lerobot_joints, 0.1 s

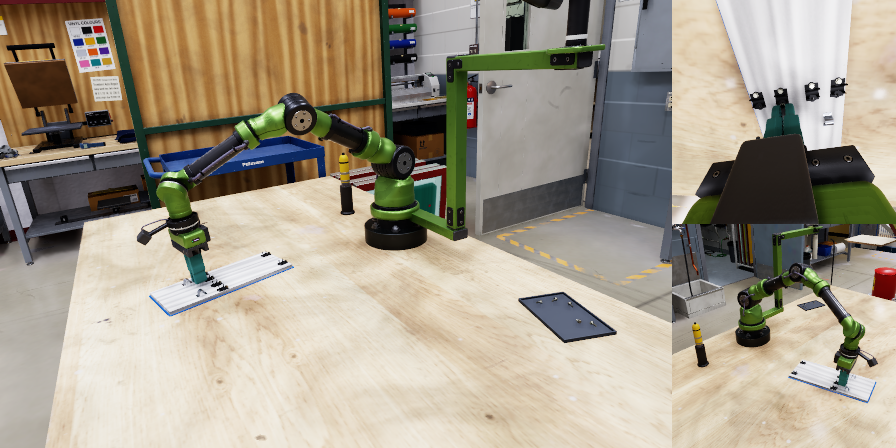R joints -11 55 -24 68 -2 76 132, 529 -20 26, -7 -3 -100, -25 97 -1, 6. Camera 621 1013 473, -38 -86 -33, -90 43 -8
{"j1.pos": -11.5, "j2.pos": 55.4, "j3.pos": -23.5, "j4.pos": 67.8, "j5.pos": -2.4, "j6.pos": 76.3, "j7.pos": 131.9, "grip.pos": 7}

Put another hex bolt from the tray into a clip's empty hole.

{"j1.pos": -11.5, "j2.pos": 55.3, "j3.pos": -23.3, "j4.pos": 68.0, "j5.pos": -2.5, "j6.pos": 76.0, "j7.pos": 131.2, "grip.pos": 0}
